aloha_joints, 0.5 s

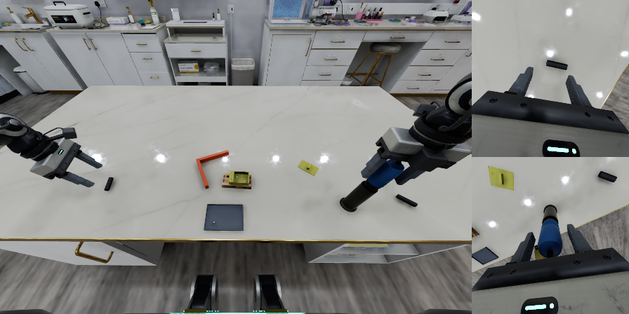R joints 103 84 -101 121 -88 91 -128, 341 -359 924, 0 0 -100, -26 -97 0, 64. L joints 96 76 -119 74 -60 66 -89, 425 471 816, 8 -33 -94, -98 -21 -1, 66. Torso joints 366. Base. Head 0 48. Camera 119 0 1238, 67 0 -74, 0 -100 0
[1.668, 1.318, -2.081, 1.299, -1.051, 1.145, -1.561, 0.60, 1.799, 1.473, -1.766, 2.117, -1.534, 1.584, -2.239, 0.59, 0.366, 0.000, 0.000, 0.000, -0.001, 0.837]

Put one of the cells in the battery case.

[1.650, 1.310, -2.084, 1.289, -1.041, 1.129, -1.572, 0.60, 1.905, 1.428, -1.629, 2.061, -1.397, 1.785, -2.231, 0.59, 0.373, 0.000, 0.000, 0.000, -0.001, 0.835]
